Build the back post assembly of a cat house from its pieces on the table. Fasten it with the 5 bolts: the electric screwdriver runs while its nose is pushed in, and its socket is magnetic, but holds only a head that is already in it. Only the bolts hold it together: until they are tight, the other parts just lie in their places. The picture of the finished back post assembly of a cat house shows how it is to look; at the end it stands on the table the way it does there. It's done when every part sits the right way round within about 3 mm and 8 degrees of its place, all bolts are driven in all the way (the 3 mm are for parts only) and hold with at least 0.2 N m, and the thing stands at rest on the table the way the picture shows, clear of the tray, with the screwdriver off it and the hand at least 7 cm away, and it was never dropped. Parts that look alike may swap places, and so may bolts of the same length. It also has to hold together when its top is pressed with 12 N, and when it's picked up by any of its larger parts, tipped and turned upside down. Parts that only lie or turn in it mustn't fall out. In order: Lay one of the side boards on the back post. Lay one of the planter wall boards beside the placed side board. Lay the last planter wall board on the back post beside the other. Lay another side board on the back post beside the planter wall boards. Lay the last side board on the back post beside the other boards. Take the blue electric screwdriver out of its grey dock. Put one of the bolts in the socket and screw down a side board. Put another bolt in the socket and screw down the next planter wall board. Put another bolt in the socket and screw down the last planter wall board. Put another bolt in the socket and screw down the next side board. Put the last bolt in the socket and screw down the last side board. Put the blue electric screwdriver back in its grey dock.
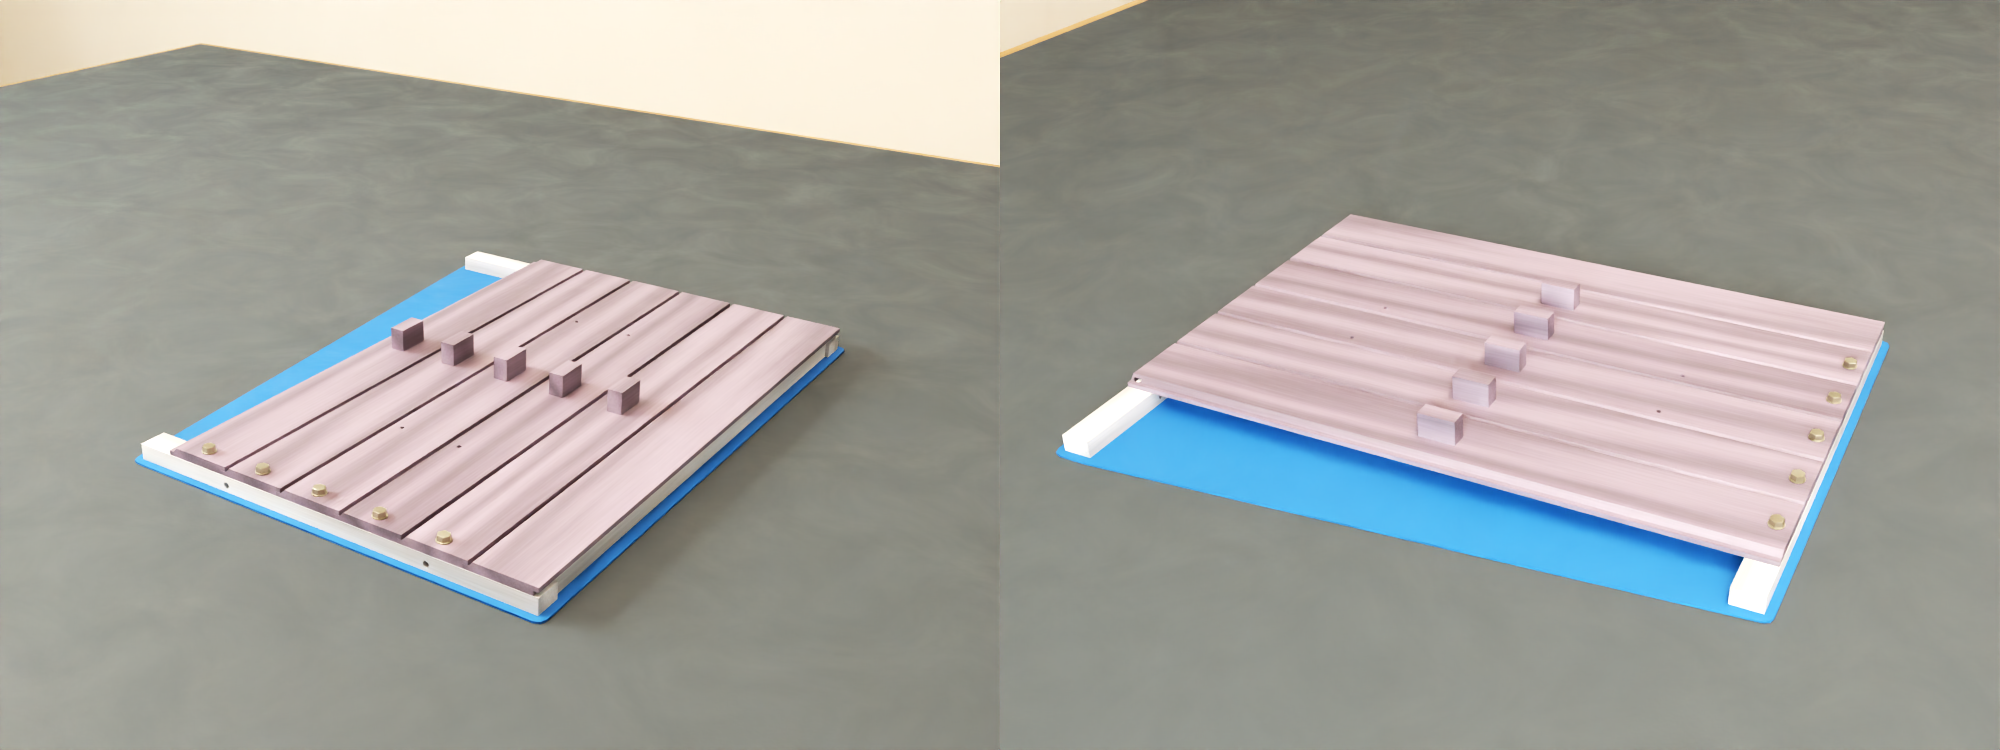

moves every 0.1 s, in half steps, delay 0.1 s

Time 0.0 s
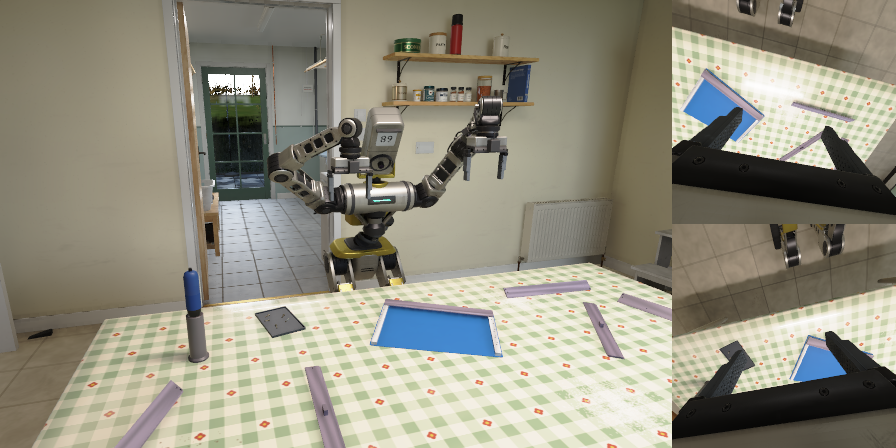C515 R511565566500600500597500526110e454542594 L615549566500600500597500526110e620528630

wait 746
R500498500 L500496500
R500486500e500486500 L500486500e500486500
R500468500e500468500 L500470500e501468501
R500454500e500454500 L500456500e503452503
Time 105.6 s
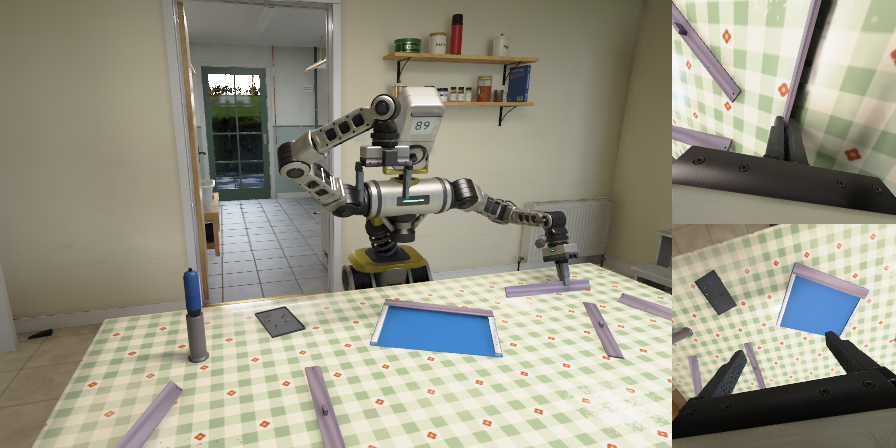C515 R529552499500600500597500526110e472529527 L689636560509591458482543589003e668596653

hold
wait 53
L500490500
L500474500501500501500
L490450493503496506500e518490484
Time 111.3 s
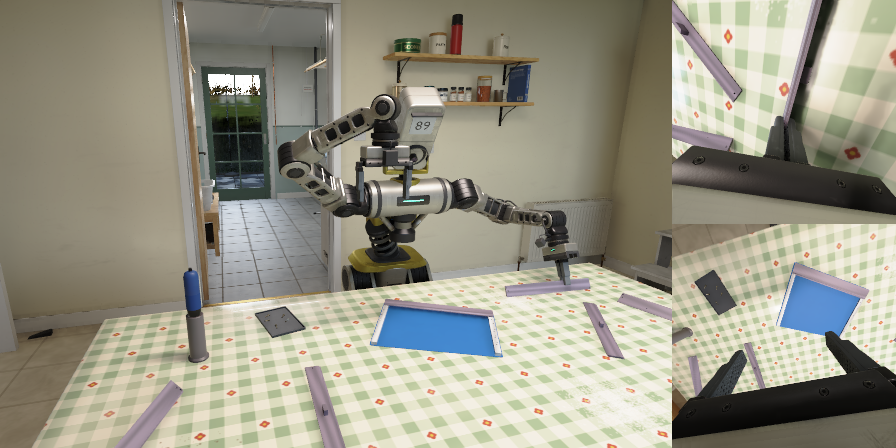C515 R530552499500600500597500526110e472530527 L689635560508591458482542589003e668596653

L474432487506488514500
L447438477514478526500
R501500499500500500492 L421456470520468540500
R511506500501498499500e503494503 L410470464523462546500
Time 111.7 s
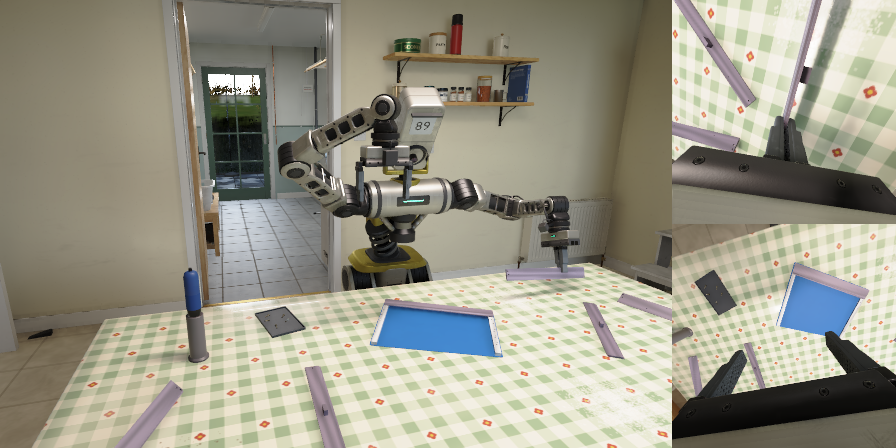C515 R530551499500600500597500526105e472530527 L678621556497595468461529588003e677587644

R525512499501498496474e507486504 L408476463523462546500e545430438
R550520500503496491500e517480505 L408476463523462546500
R572530499504494487476 L405476460521460547500
R589536496505492486500e542498479 L404476459521460547500
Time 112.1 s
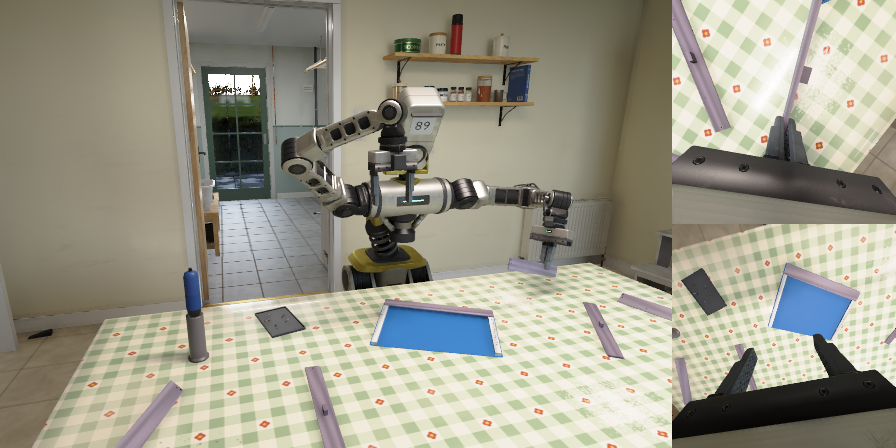C515 R540556499505600502596494529054e476527527 L659616548473594480433497574003e686573630

R597538493507492484484 L404476456521460547500
R600540496507492484500 L407472456521460547500
R603542498507492481492 L408470455521460547500
R602542500507492481500e554514472 L409468453521460547500
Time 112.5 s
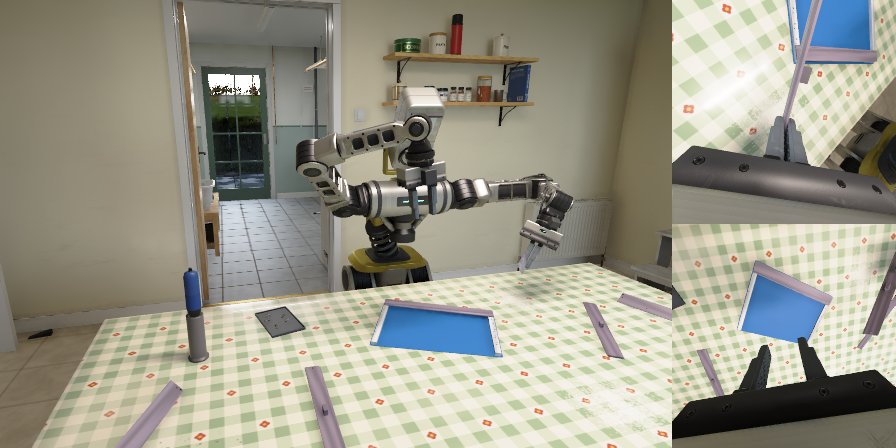C515 R561564498516598508592482534030e487529520 L638610539448584483422461549003e688563617

R600540501505492483500 L409466453520460546500
R599538500505492483500 L412464453518460548500
R599538500505492483500 L412464453520460549500
R595540499505492483500 L411466452521460547500
